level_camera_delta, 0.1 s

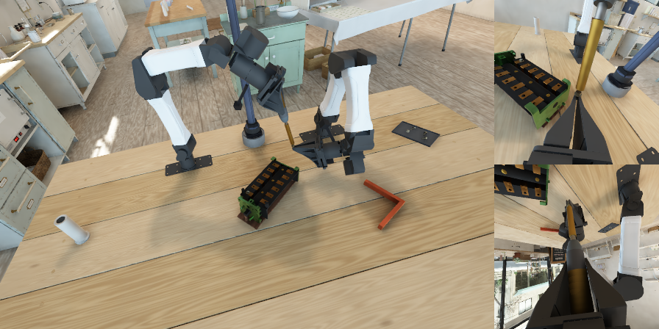R 62 408 640, 78 61 -14, 18 0 98, 30. L 110 565 631, -94 31 15, 16 -1 99, 4. Camera 682, -8 70 71, 99 11 0

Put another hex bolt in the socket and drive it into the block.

R500500500500500500495 L499497501500500500498
